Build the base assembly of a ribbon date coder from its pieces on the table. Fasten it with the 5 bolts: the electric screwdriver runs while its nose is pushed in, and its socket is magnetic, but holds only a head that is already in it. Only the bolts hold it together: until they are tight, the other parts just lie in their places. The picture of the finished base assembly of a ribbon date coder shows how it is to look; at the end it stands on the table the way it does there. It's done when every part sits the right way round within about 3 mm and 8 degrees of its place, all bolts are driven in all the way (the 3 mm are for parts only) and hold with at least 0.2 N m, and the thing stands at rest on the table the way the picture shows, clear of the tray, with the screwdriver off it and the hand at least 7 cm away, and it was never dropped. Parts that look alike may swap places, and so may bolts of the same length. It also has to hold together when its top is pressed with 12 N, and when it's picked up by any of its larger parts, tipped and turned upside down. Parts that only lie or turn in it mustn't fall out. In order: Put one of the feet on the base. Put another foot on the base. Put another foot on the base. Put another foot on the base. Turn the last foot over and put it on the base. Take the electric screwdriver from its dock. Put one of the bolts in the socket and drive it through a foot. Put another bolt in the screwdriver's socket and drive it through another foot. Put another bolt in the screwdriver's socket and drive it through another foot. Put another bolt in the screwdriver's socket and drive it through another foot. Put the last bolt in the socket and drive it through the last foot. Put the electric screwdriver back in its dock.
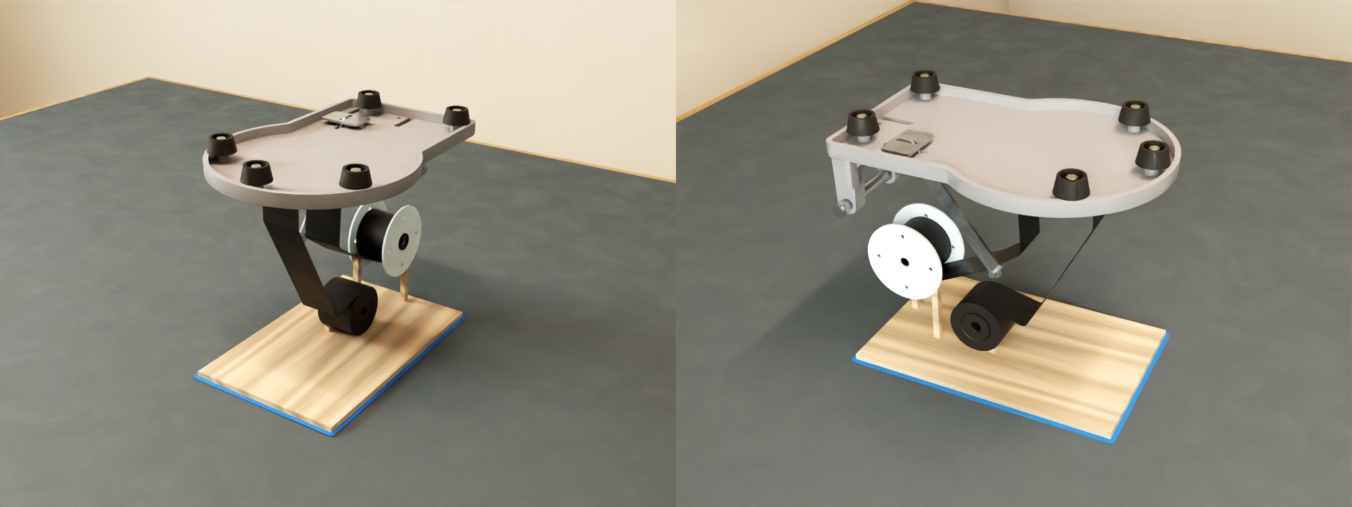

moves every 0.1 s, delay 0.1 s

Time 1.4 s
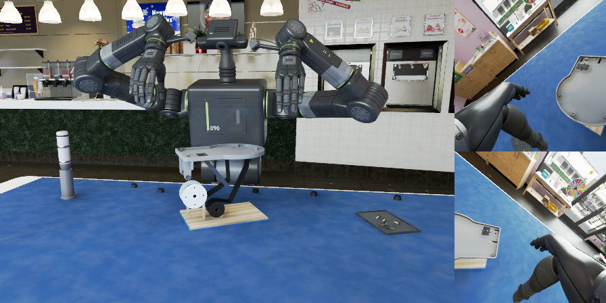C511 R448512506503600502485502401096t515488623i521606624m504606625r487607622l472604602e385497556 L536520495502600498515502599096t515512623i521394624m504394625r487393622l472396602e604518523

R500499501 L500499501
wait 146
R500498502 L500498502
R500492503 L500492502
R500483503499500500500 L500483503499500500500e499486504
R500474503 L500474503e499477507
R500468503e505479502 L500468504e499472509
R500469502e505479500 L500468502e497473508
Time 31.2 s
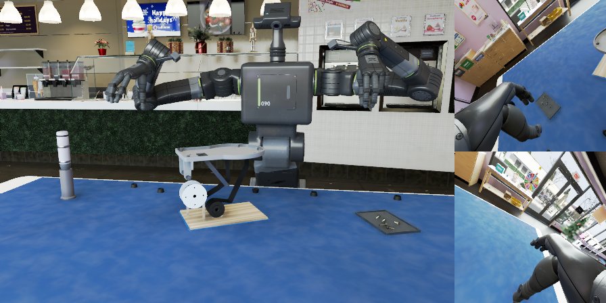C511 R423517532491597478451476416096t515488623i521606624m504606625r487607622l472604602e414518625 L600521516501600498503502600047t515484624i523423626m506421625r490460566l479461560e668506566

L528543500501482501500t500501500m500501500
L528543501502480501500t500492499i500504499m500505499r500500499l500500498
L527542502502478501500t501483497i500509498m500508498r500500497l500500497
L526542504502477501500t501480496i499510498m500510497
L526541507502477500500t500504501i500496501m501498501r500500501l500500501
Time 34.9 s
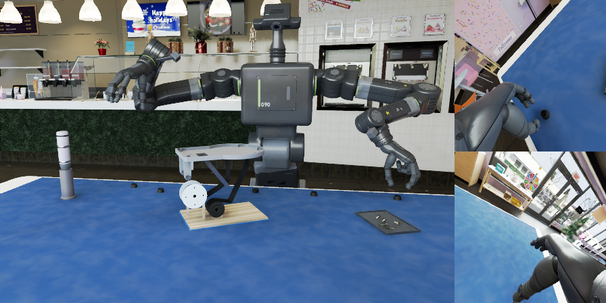C511 R423517532491597478451476416096t515488623i521606624m504606625r487607622l472604602e414519624 L636585529503600501409502542032t516475623i524428625m506429625r490460563l479461557e678520585

L496514494
L497516496r500500501
L499514498
L500511500
L501507500
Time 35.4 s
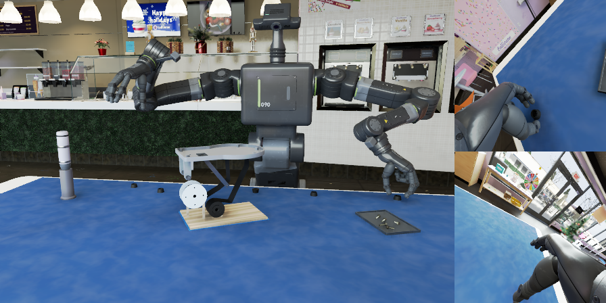C511 R423517532491597478451476416096t515488623i521606624m504606625r487607622l472604602e414519624 L635592526503600501409502542036t515478624i524428625m506428626r490460566l478461559e676524582

hold
hold
L500500501t500499500i500501500m500502500
Lt500496500i500504500m500505500
hold
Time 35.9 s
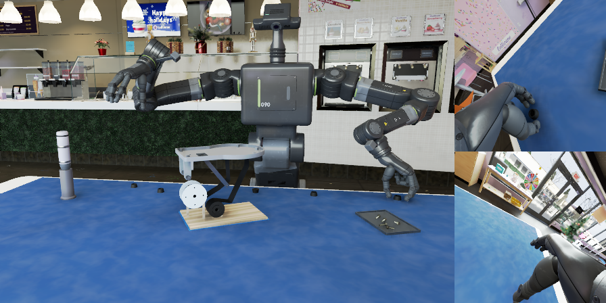C511 R423517532491597478451476416096t515488623i521606624m504606625r487607622l472604602e414519624 L635594526503600501409502542035t515478624i524428625m506428625r490460566l478461559e676524582

Li500504500m500505500
Lt500497500i500504500m500505500
Li500504500m500505500
Lt500497500i500504500m500505500
Lt500497500i500505500m500505500
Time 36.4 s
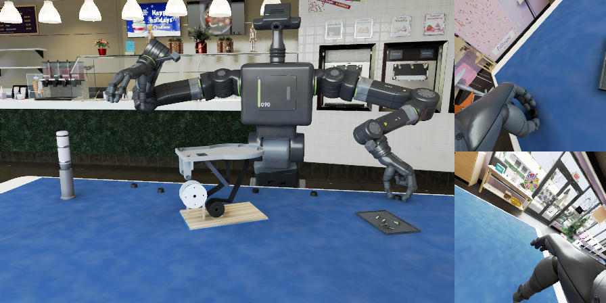C511 R423517532491597478451476416096t515488623i521606624m504606625r487607622l472604602e414519624 L635594527503600501410502542023t515474624i524435625m506436625r490460566l478461559e676524582

Lt500496500m500505500
Lt500496500i500505500m500505500
Lt500496500i500505500m500503500
L500500500t500501500i500505500m500500499
Lt500498499i500501499m500502499
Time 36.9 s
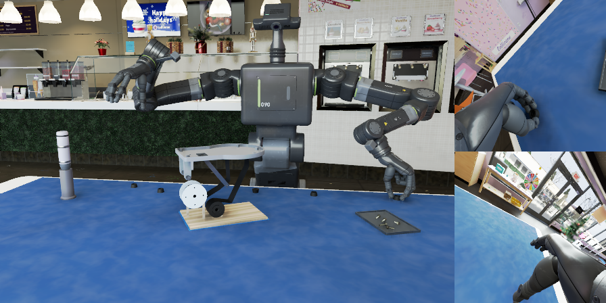C511 R423517532491597478451476416096t515488623i521606624m504606625r487607622l472604602e414519624 L635594527503600501409502542015t515471625i524441626m506441626r490460566l478461559e676524582

Lt500493498i499502499m500504498r500500499
Lt501490498r500500497l501500497
hold
Li499503499r500500497
L501499500r500500497l500500498
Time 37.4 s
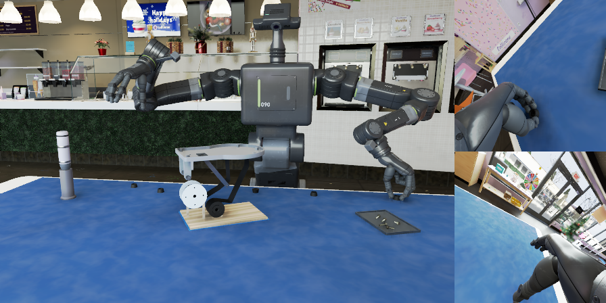C511 R423517532491597478451476416096t515488623i521606624m504606625r487607622l472604602e414519624 L635594527503600501409502542014t515470624i524441625m506441625r490460563l479461557e676524582

Ll500500498
Lt500493498m500505498r500500497l500499498
L500499500r500499498l501499498
Lr500499498l500499498
Lm500504499
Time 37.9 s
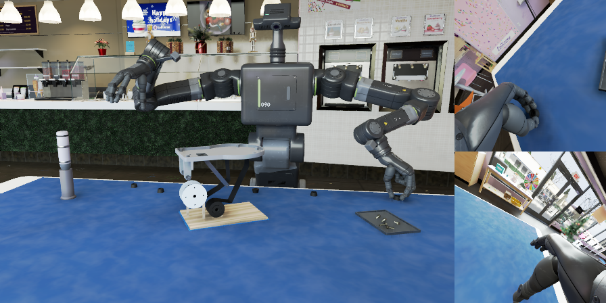C511 R423517532491597478451476416096t515488623i521606624m504606625r487607622l472604602e414519624 L635594527503600501409502542014t515470624i523441625m506442625r490460559l479460553e676524582

Lr499499499l500499499
hold
Lr500499499
Lr500499499
Li500503499
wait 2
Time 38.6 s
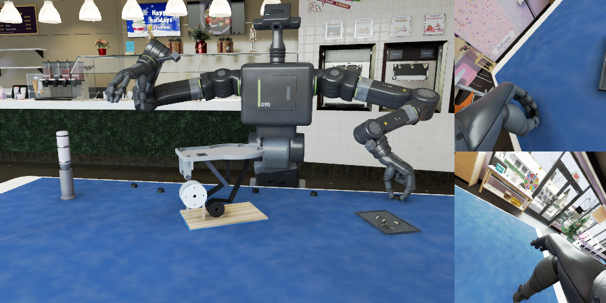C511 R423517532491597478451476416096t515488623i521606624m504606625r487607622l472604602e414519624 L635594526503600501409502542014t515470624i524441625m506442626r490458557l479459552e676524582

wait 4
L500499500
L500495500
L498489499500502500500
L493479496500508500500
L485471492500514500500
L473468486500519500500
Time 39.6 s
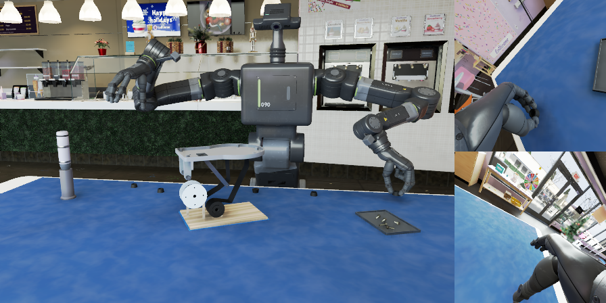C511 R423517532491597478451476416096t515488623i521606624m504606625r487607622l472604602e414519624 L634590526503600501411502546014t515470624i524441625m506442626r490458557l479459552e676523582

L464472482500521501500m500505498
L457475480499522501500e486502478
L456478480499522501500
L454479480499521501500
L454479480499520502500
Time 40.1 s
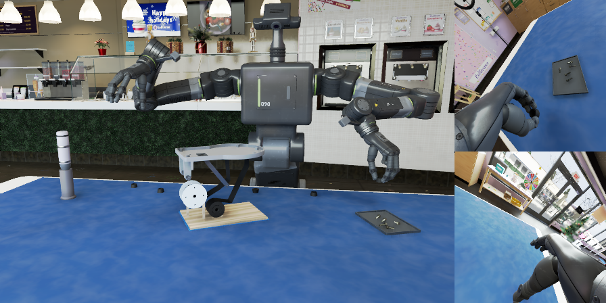C511 R423517532491597478451476416096t515488623i521606624m504606625r487607622l472604602e414519625 L613575516502600499435502576014t515470624i524441625m507442626r490458557l479459552e671523574

L453479480499520502500
L454480480499519501500
L453480480499519501500e473498473
L454479481499518500500
L453479481499518500500
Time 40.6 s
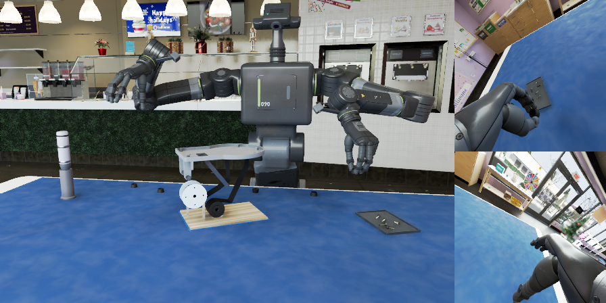C511 R423517532491597478451476416096t515488623i521606624m504606625r487607622l472604602e414519625 L590565506500600498464502593014t515470624i524441625m507442626r490458557l479459552e659525560

L453480483499518500500
L453479483499518500500
L453478483499517500500
L453477483500517500500e465488478
L453477484500517499500t501493499
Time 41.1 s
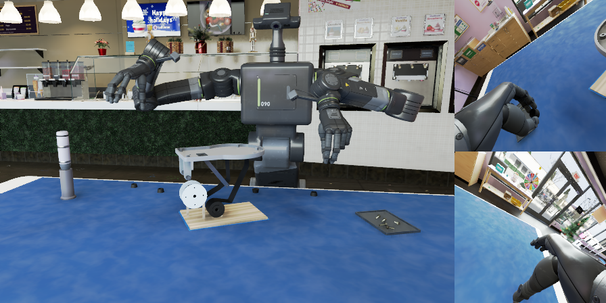C511 R423517532491597478451476416096t515488623i521606624m504606625r487607622l472604602e414518625 L566555497500600498494502600014t515470624i524441625m507442626r490458557l479459552e644522548

L453476484499516499500
L453477485499516499500
L452478485499516500500
L453479485500516500500
L453480486500517500500e459484492
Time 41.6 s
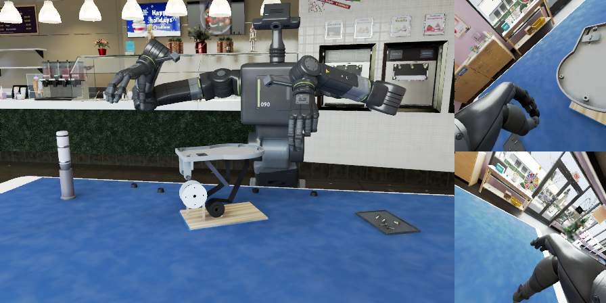C511 R423517532491597478451476416096t515488623i521606624m504606625r487607622l472604602e414519624 L542545489502600497522502598014t516470625i524441625m507442626r490458557l479459552e624516538

L453483487499516500500
L458488489499513501500
L466495492499508501500t500493498
L478502495500504501500
L490507498
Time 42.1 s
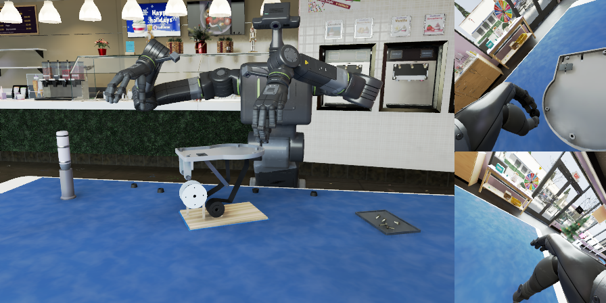C511 R423517532491597478451476416096t515488623i521606624m504606625r487607622l472604602e414518625 L521539483502600497542502591014t516470625i524441625m507442626r490458557l479459552e605510536

L498506499
hold
L501499501499500500500
hold
hold
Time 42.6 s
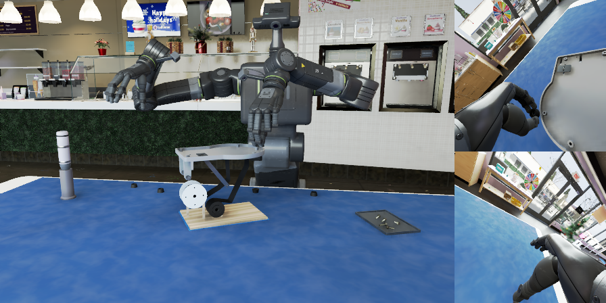C511 R423517532491597478451476416096t515488623i521606624m504606625r487607622l472604602e414518625 L520541482501600497543502590014t516470624i524441625m507442626r490458557l479459552e602511536

hold
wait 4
Lt499493498
hold
hold
Lt500493498
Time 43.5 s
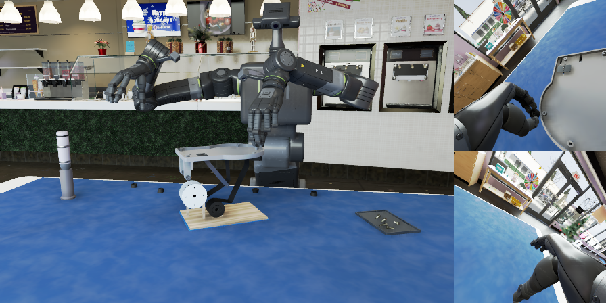C511 R423517532491597478451476416096t515488623i521606624m504606625r487607622l472604602e414518625 L520541482502600497543502590014t515470624i524441625m507442626r490458557l479459552e602511536

Li500502499
hold
hold
hold
hold
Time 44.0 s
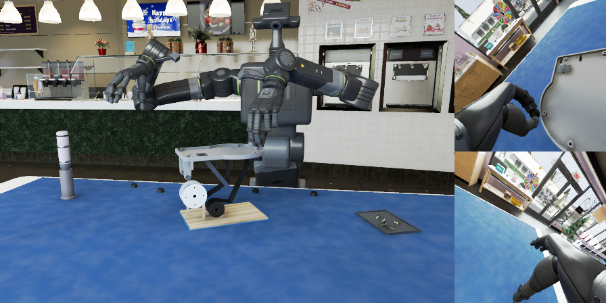C511 R423517532491597478451476416096t515488623i521606624m504606625r487607622l472604602e414518625 L520541482502600497543502590014t515470624i524441625m507442626r490458557l479459552e602511536

L499500502t501493499
L496501505
L493504506
L493506506t500493498
L496507504
L499506502
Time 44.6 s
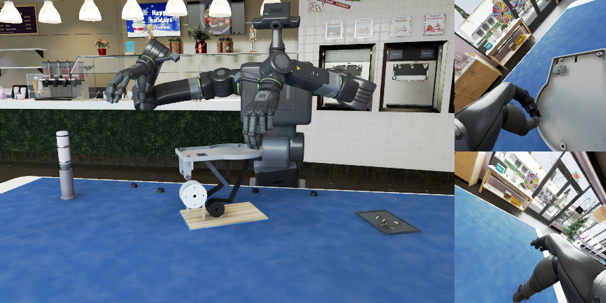C511 R423517532491597478451476416096t515488623i521606624m504606625r487607622l472604602e414518625 L517543484502600497543502590014t516470625i524441625m507442626r490458557l479459552e600512536

L501504501
L501503501
L501502501
L501501501
Li499502500
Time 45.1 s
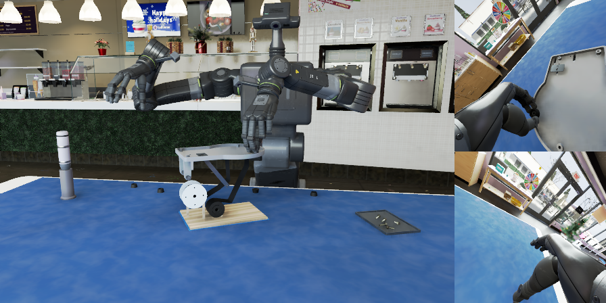C511 R423517532491597478451476416096t515488623i521606624m504606625r487607622l472604602e414518625 L516546484501600496543503590014t516470624i524441625m507442626r490458557l479459552e600513536

hold
hold
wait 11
Lt500494499m499504498
Lt500498500i500501500m500501500
Lt500501500i500499500m500499500
